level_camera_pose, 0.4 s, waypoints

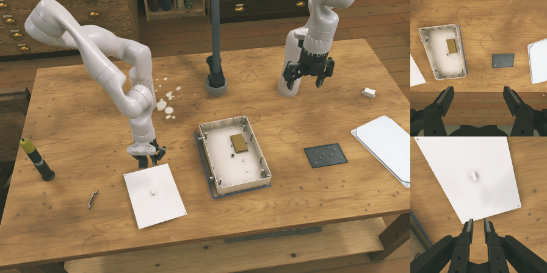R -203 1031 689, 0 100 -1, -100 0 1, 20. L 312 748 789, 0 100 0, 99 0 14, 85. Camera 1131, 0 79 61, 100 0 0
R449758422500600499400500501020 L578687447500600500599500514085

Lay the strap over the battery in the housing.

R416759406500600500401500512020
